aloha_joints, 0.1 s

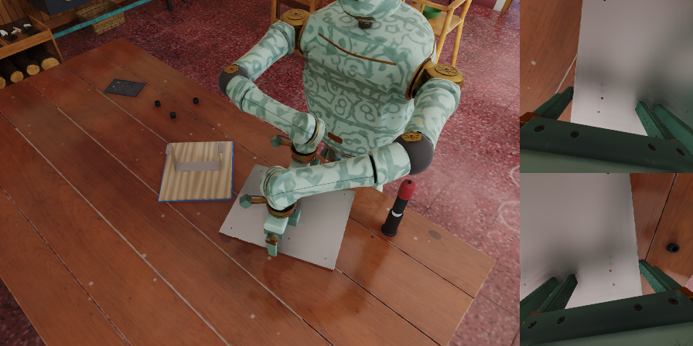R joints 96 2 -88 91 -136 109 123, 457 70 129, 8 3 -100, -93 -36 -9, 110. L joints 108 18 -107 64 -103 98 -56, 606 126 129, -8 -3 -100, -93 -35 9, 110. Torso joints 246. Base. Camera 1053 459 972, -50 -45 -74, -66 75 -1
[1.879, 0.307, -1.865, 1.112, -1.801, 1.703, -0.972, 1.00, 1.674, 0.038, -1.541, 1.591, -2.370, 1.905, 2.145, 1.00, 0.246, 0.000, 0.000, 0.000]

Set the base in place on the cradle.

[1.882, 0.308, -1.863, 1.138, -1.799, 1.705, -0.952, 1.00, 1.677, 0.037, -1.538, 1.572, -2.370, 1.900, 2.135, 1.00, 0.246, -0.009, -0.040, 0.021]
